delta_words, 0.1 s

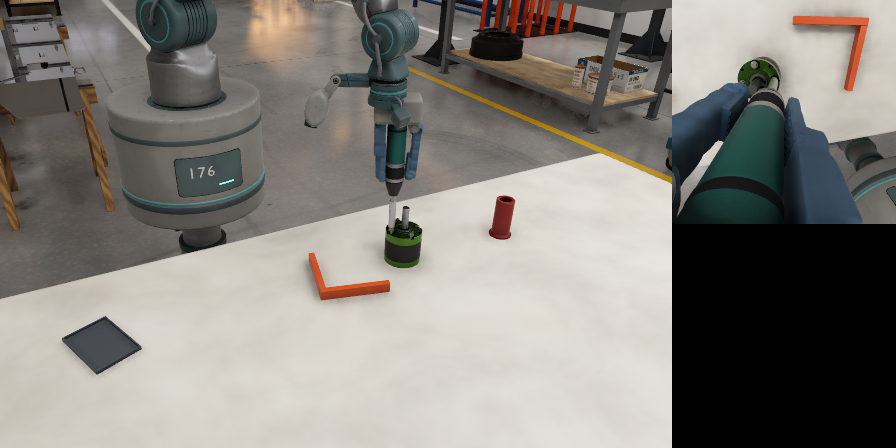R 95 440 949, 2 100 -1, -100 2 6, 35. Base. Camera 635, 0 50 87, 100 -1 0

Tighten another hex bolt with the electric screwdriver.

R down 3 tipaway 0 close 9
